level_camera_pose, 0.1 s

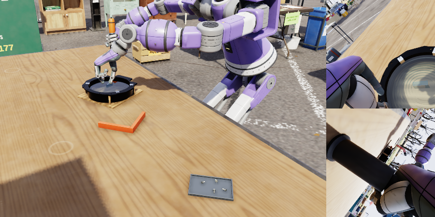R -338 421 1664, -80 14 -59, 60 12 -79, 0, tips 35 65 103, 20 36 72, 6 34 72, -9 31 69. L -220 433 1093, 0 100 0, 100 0 -2, 7, tips 15 -31 124, 15 -62 125, 7 -43 74, -10 -40 66. Base. Camera 531, 1 45 89, 100 -2 0
R415605666420514441560512421000t500500500i500500500m500500500r500500500 L445608523500600500600500498007t500500500i500500500m500500500r500500500 B500500500

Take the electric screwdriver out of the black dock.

R416604666420514441560511421000t498510493i499507481m500508479r499508477 Li499499500
